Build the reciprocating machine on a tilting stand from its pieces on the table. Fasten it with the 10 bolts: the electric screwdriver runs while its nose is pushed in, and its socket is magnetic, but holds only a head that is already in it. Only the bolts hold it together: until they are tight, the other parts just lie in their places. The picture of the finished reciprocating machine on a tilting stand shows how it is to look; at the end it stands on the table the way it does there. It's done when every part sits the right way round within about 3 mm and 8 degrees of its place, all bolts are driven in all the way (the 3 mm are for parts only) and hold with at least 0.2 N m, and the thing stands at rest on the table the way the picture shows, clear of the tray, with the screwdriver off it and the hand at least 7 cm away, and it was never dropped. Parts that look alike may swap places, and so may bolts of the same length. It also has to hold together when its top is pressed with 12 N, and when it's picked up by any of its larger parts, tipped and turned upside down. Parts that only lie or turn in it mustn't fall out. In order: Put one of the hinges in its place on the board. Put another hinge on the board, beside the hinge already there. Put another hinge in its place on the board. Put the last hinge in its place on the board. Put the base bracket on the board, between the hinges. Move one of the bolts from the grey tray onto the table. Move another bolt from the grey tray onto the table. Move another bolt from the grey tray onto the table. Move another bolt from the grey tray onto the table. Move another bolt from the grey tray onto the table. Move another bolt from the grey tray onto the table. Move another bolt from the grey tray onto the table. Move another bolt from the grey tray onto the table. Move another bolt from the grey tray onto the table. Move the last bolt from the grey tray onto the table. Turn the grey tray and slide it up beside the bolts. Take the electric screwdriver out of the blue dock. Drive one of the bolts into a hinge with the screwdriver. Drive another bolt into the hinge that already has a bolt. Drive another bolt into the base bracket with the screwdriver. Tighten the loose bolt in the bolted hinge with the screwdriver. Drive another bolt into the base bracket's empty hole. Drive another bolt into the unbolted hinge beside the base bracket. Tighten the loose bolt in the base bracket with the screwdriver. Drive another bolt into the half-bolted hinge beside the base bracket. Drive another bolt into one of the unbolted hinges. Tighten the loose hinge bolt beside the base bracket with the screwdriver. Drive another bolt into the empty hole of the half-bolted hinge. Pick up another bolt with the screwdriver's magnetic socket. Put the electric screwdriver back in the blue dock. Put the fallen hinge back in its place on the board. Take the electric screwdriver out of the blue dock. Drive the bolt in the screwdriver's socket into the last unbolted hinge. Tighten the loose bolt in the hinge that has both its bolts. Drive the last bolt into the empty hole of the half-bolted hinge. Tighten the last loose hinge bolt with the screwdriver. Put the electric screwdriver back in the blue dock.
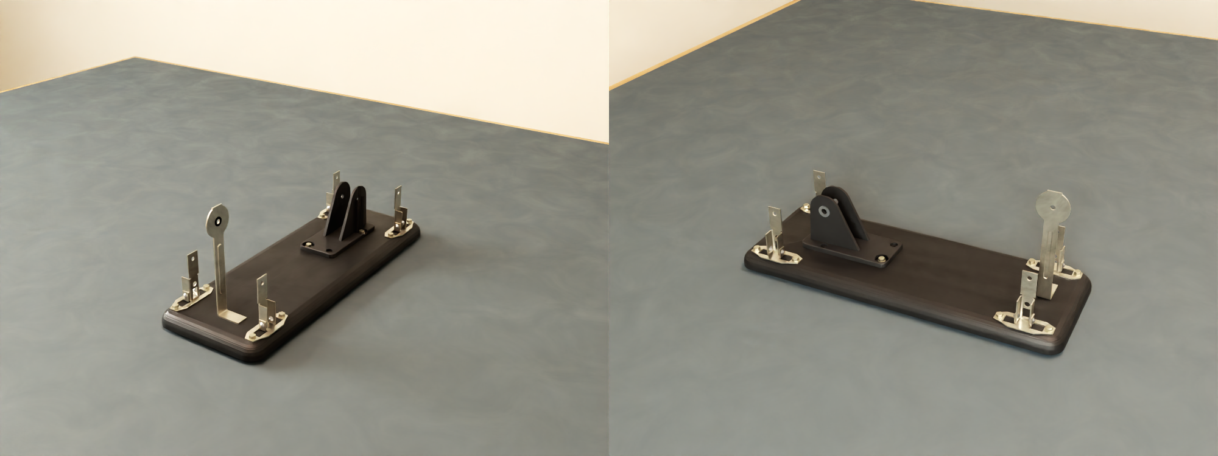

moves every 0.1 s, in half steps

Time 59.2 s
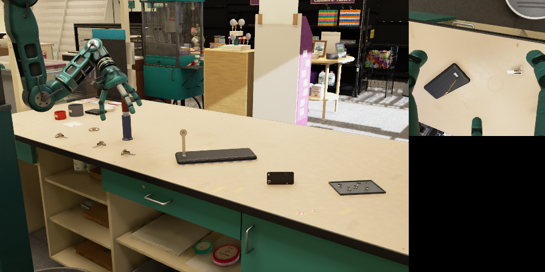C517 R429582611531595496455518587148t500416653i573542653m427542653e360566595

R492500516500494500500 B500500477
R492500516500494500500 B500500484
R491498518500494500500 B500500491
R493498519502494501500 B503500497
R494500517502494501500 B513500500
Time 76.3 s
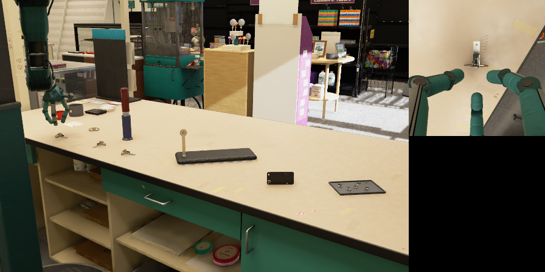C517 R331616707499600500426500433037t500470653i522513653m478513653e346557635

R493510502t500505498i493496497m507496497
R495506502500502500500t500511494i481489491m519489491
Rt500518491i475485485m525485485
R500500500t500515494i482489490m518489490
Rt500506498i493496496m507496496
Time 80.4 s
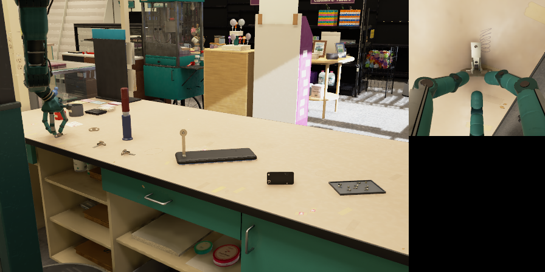C517 R328628708500600500423500436027t500478653i519511652m481511652e343554639

R492504504
R493504502
R493506502
R495506502
R495506502
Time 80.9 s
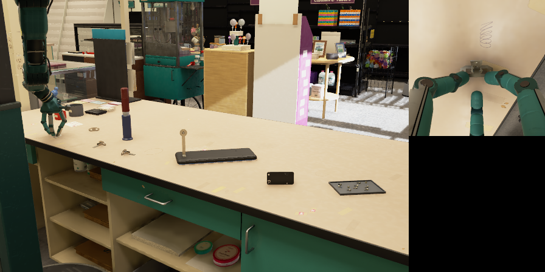C517 R326629709500600500423500436027t500478653i519511652m481511652e341552641

R495508502
R496506501
hold
hold
hold
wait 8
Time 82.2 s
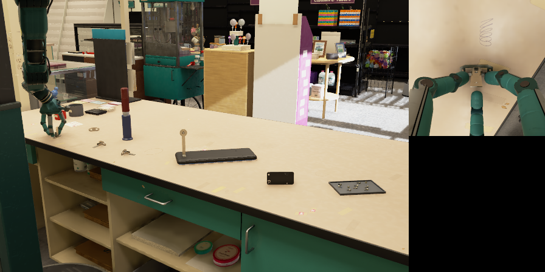C517 R326630709500600500423500436027t500478653i519511652m481511652e340551642

R500488500
R499464502
R502450501500508500500
R503452499501522504500
R504466499500532506500
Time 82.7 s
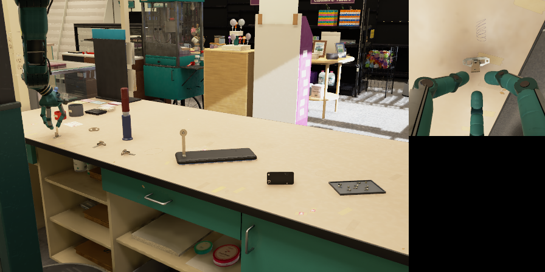C517 R326620709498600501417498445027t500478653i519511652m481511652e341553640

R504482499497536508500
R504490499497538508500
R504494499497538508500
R504494499498538506500
R504492499498538506500
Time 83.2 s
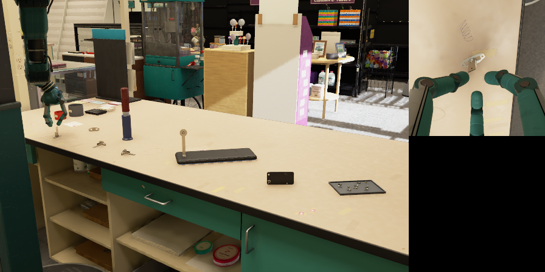C517 R327618709491600501403492477027t500478653i519511652m481511652e342550644

R503492499497538508500
R505494498499538508500
R505494498499538508500
R503494497497538508500
R504492499498536506500
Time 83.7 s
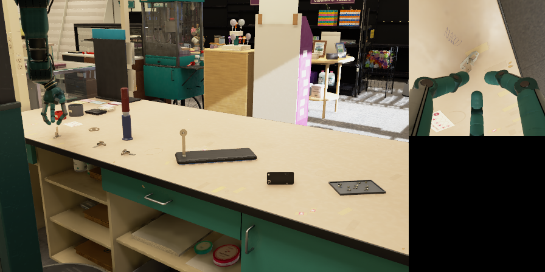C517 R328616708485599504402485512027t500478653i519511652m481511652e343549647

R504494499498536506500
R503494499498532506500
R503496499498524506500
R503498499499516504500
hold
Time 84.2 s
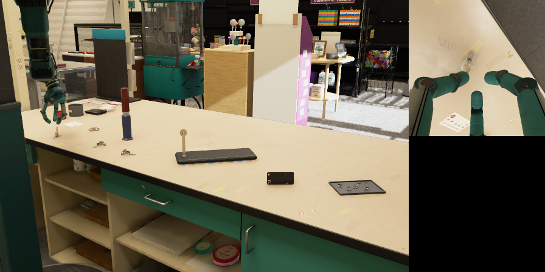C517 R328615708482598506408481534027t500478653i519511652m481511652e344548649

hold
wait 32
R500498500t500498500i502501500m498501500
R503496499501494498500t500493500i506504500m493504500
R505494498501486498500t500487500i511506500m489506500
R508494496501478496500t500484500i514508500m486508500
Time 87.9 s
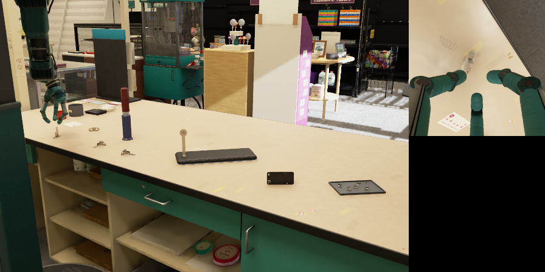C517 R329614708483598506406482529039t500471653i524514652m476514652e344548648

R510490497502470494500t500483500i516509500m484509500
R510488497501466492500t500483500i517510500m484510500
R510490495501464492500t500482500i517510500m483510500
R512490496500464494500t500482500i517510500m483510500
R512488496502464494500t500484500i514508500m486508500
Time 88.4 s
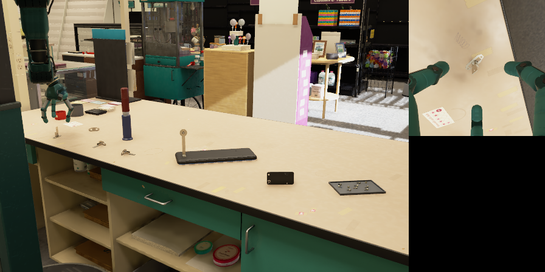C517 R332612707488599502401488499095t500444653i548528653m452528653e345551644

R512488496503466492500
R510490495501466492500
R510490495501464492500
R510488495503464492500
R512488496502464494500
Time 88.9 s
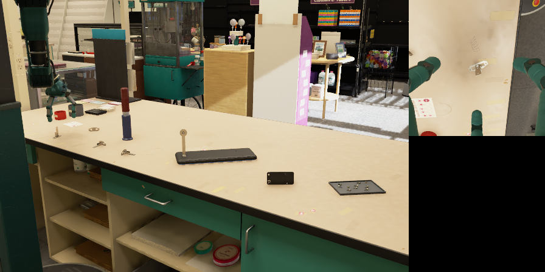C517 R335609706494600500406495466114t500434653i557533653m444533653e346555639

R512490496500466494500
R510490495500468494500
R508490494502470494500
R508502496501478496500
R505516498501486498500
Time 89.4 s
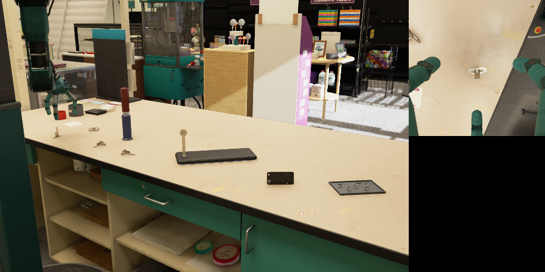C517 R338607704499600500419499442115t500434653i557533653m444533653e348558634

R502516501501494498500
hold
hold
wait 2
R501500498
hold
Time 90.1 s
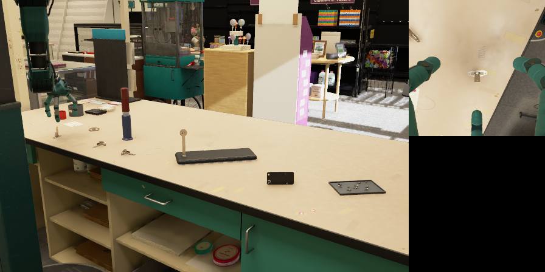C517 R338609704500600500420500439115t500434653i557533653m444533653e348558633

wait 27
Rt500502500
R494500504502506505500t500508500i495497500m505497500
R485500514507516515500t500513500i490494500m510494500
R475502523514528526500i490494500m510494500
R465504528518538534500i490494500m510494500
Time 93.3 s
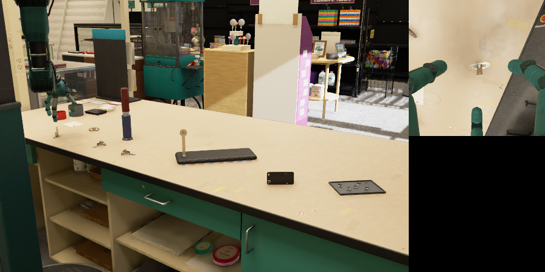C517 R335609707490599506414495449095t500445653i549528653m451528653e349558634

R461504533521546537500t500503500i490494500m510494500
R464502536520550539500t500503500i490494500m510494500
R468502537518550540500t500505500i490494500m510494500
R472504537518550540500t500509500i490494500m511494500
R478504537516552540500t500512500i489494500m511494500
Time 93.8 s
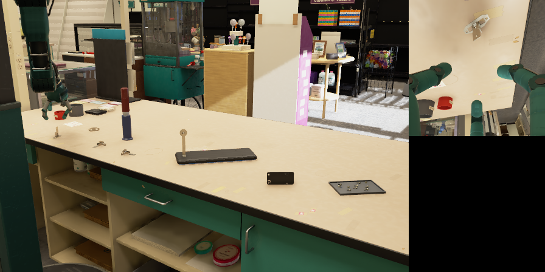C517 R324610717465587533406467487069t500452653i535520653m466520653e350558634

R485504537514552539500t500512500i489494500m511494500
R492502535512554538500t500513500i489494500m511494500
R496504535510554538500t500513500i491495500m505497500
R501504532508554537500t500513500i495497500m505497500
R507504528506556536500t500504498i495497498m505497498
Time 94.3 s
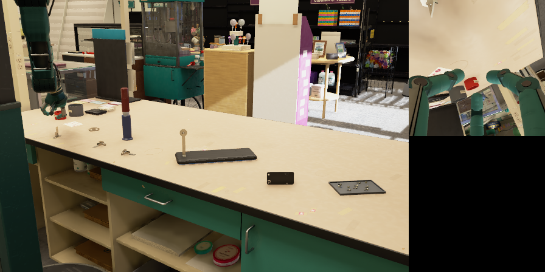C517 R322610728461569561427436525035t500472653i521512653m478513653e351558634

R511504523504556537500t500511496i484491493m517490493
R514504522502556537500t500517492i476486486m525486486
R519504519500556536500t500519492i477487486m523487486
R522502516498556535500t500511495i489493493m511493493
R524502511496556535500t500489507i513508507m487508507
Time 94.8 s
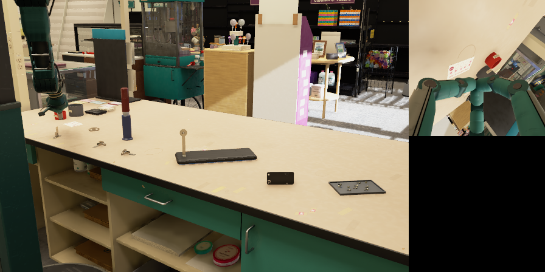C517 R326611734475558578468420550000t500490646i506503646m494503646e353558634

R525502507494556534500t500488507
R527502503492556533500
R526502499491556533500
R525502496489556532500
R524502492486556533500
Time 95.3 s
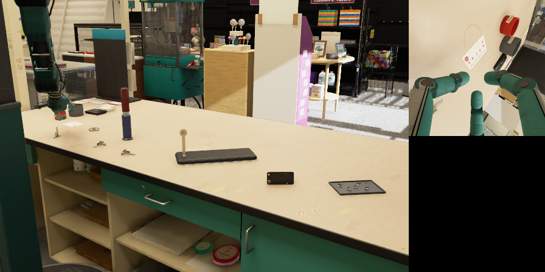C517 R334612735502561580528423558026t500479652i518511652m481511652e354558635

R522500486486556533500
R519500481484556533500
R515500476482556532500
R511500474480554531500
R508500471479554531500
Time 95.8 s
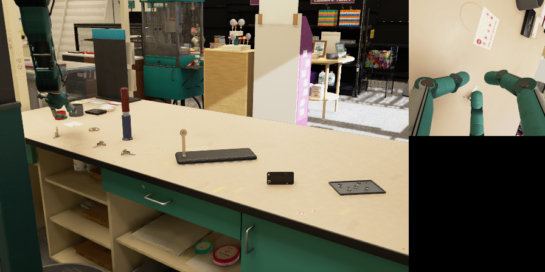C517 R339612729519575563574447541027t500479652i519511652m481511653e355558635

R503500467476554532500
R498502463474552531500
R494502462474552531500
R488502462472552530500
R482502460470550530500
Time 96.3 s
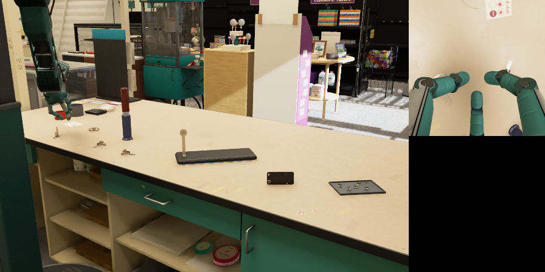C517 R338613718519593532597478506027t500479652i519511652m481511653e356558636

R478502460468548529500
R476502460468548531500
R479502465472542526500
R482502472478532520500
R489500483487518512500
